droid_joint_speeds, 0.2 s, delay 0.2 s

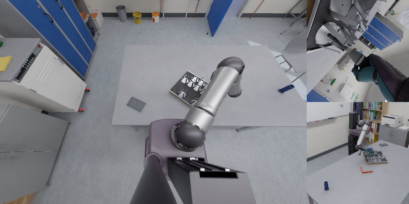R joints 34 76 -29 76 -59 -91 -53, 598 -366 162, 95 -28 -11, 26 96 -13, 0, tips 35 64 103, 20 37 69, 5 35 69, -9 32 64, -21 30 62. Torso joints 742. Base. Camera 2 153 845, 41 1 -91, 1 -100 0

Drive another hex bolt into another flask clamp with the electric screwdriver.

[-0.02, -0.12, -0.03, 0.09, -0.03, -0.02, 0.04, 1.00, 0.000, 0.000, 0.000, 0.000, 0.000, 0.000, 0.000, 0.000, 0.000, 0.000, 0.000, 0.000, 0.000, 0.000, 0.000, 0.001, 0.000, 0.000, 0.00]
